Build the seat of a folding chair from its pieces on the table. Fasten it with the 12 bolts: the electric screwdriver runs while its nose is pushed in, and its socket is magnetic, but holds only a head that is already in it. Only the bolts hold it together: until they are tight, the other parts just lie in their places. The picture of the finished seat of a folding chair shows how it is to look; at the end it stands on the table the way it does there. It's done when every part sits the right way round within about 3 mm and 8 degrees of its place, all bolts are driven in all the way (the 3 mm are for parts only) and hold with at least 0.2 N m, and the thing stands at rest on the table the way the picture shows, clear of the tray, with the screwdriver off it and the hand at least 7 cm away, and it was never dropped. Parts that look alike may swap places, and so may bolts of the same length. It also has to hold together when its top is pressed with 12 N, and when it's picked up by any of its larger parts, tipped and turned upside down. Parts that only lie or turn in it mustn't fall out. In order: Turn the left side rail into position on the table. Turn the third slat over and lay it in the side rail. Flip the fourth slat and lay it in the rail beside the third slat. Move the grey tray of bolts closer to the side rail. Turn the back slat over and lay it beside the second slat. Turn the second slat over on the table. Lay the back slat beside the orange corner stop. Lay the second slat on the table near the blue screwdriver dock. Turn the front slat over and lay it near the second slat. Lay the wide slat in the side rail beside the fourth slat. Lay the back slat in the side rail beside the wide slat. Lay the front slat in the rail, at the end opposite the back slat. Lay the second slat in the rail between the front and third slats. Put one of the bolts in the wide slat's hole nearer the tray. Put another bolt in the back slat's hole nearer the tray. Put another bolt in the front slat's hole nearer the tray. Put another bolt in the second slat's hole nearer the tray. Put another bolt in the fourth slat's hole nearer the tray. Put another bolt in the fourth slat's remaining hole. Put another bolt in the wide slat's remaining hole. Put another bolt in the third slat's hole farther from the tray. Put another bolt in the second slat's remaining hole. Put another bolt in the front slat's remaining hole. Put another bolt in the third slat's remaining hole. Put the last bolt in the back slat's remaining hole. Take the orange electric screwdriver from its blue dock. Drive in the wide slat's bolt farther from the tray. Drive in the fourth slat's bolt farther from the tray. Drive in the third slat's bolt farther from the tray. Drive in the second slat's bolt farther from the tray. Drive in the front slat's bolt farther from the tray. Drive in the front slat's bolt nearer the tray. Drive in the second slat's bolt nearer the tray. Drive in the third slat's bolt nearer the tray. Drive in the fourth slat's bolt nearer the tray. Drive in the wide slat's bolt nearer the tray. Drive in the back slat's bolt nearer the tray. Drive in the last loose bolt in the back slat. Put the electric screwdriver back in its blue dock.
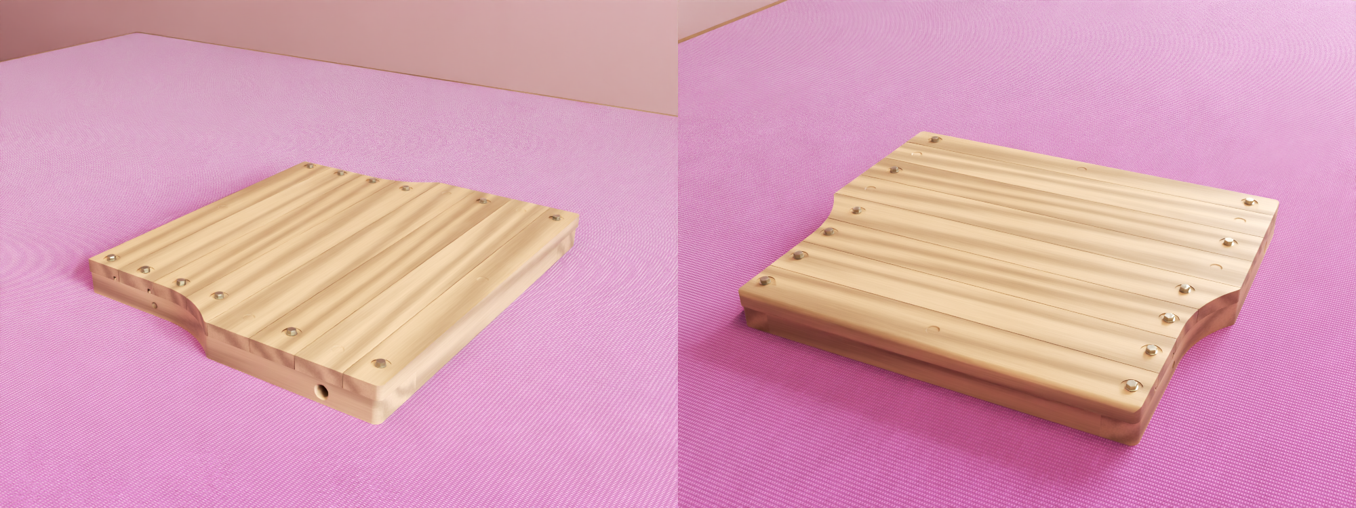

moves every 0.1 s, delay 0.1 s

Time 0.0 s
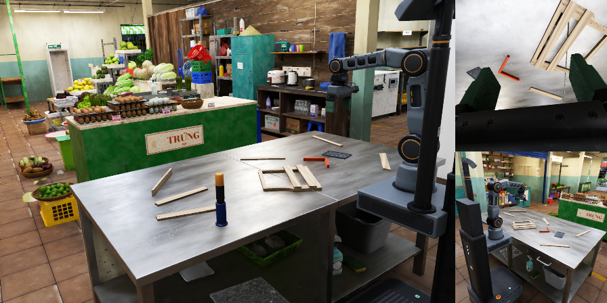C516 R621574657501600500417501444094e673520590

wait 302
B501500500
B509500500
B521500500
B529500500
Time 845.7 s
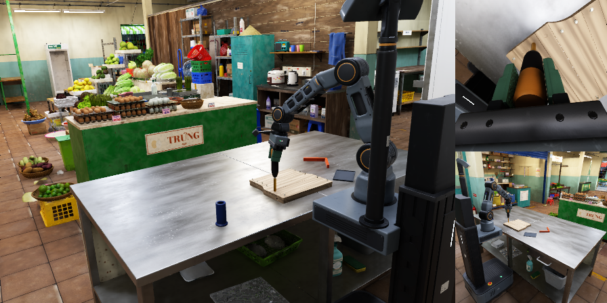C516 R544619624479598497486500599032e608525579

hold
hold
R500505500
hold
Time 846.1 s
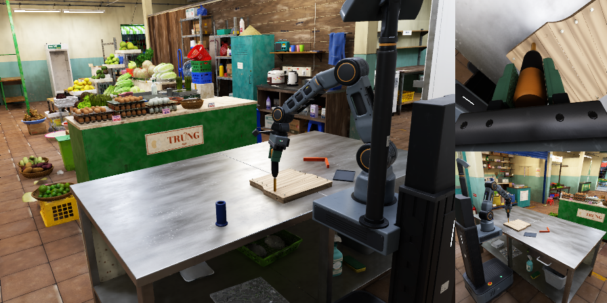C516 R544620624479598497486500599032e608525579

hold
hold
hold
hold
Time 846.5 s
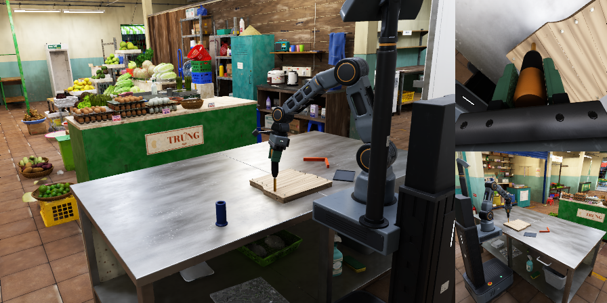C516 R544620624479598497486500599032e608525579

R501505500
hold
hold
R500505500
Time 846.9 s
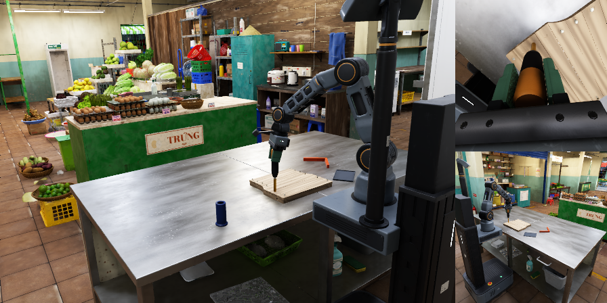C516 R544620624479598497486500599032e608525579

hold
hold
hold
hold
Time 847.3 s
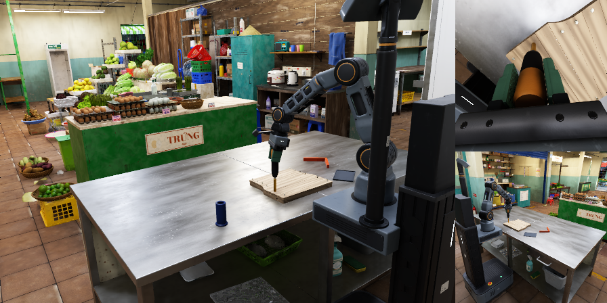C516 R544620624479598497485500599032e608525579

hold
hold
hold
hold
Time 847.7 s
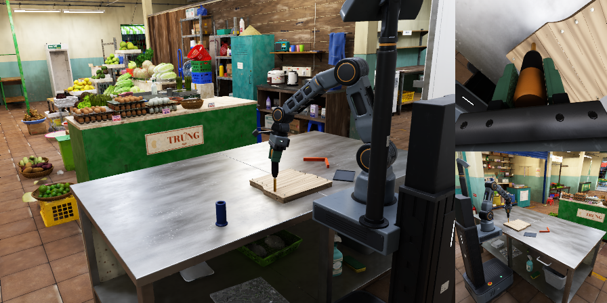C516 R544620624479598497486500599032e608525579

hold
hold
hold
R500504500
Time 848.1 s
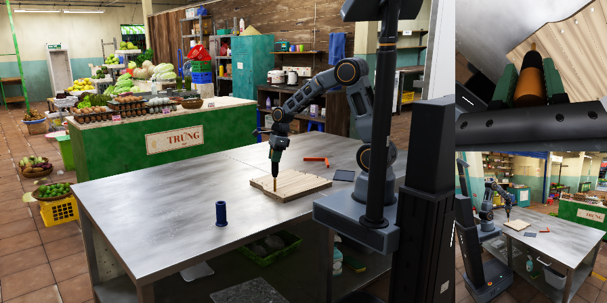C516 R544620624479598497486500599032e608525579

R500498500
R500490500
R500487501
R500485501
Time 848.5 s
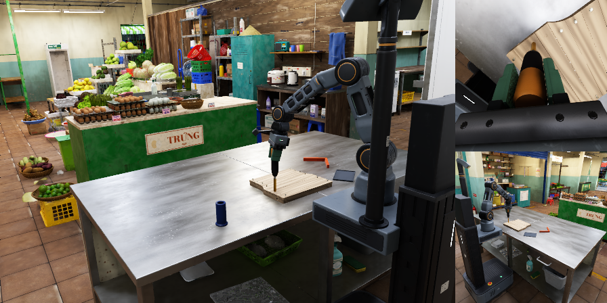C516 R544618624479598497486500599032e609524579

R500490501
hold
R501499500
hold
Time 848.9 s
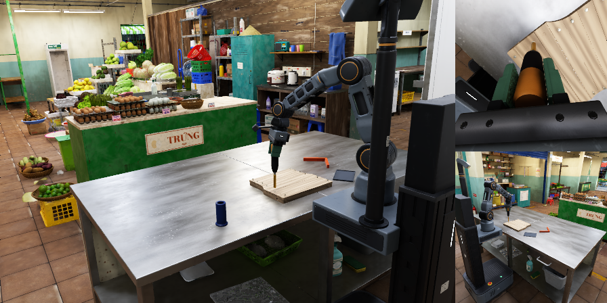C516 R544614624479598497486500599032e610524578

hold
hold
hold
hold
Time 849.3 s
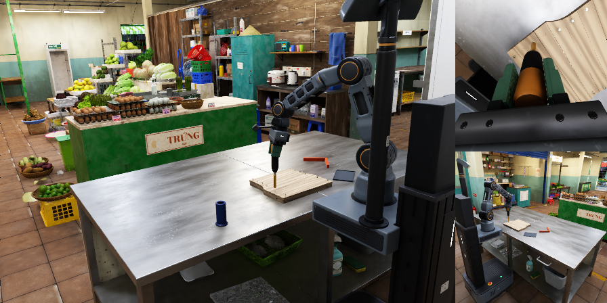C516 R544614624479598497486500599032e610524577

hold
hold
hold
hold
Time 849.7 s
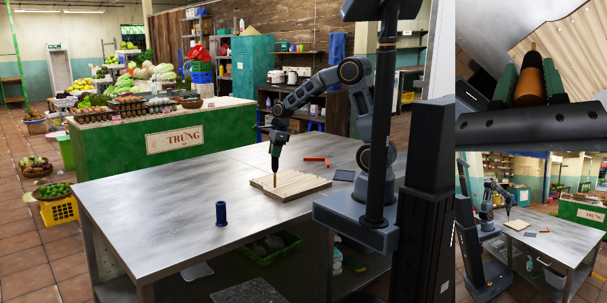C516 R544614624479598497486500599032e610524577

hold
hold
hold
hold
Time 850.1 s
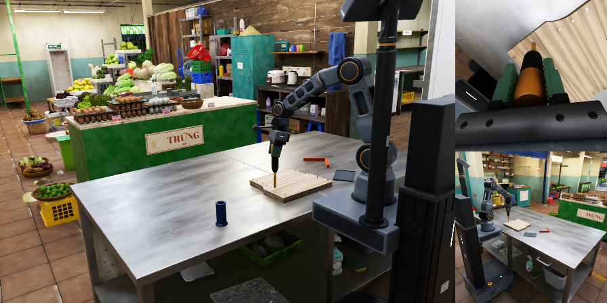C516 R544614624479598497486500599032e610524577

hold
hold
hold
hold
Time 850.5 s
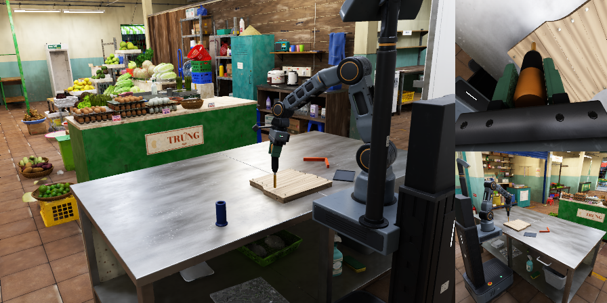C516 R544614624479598497486500599032e610524578

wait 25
R499499502
R497497511
R494496521
R492497530
R492500533
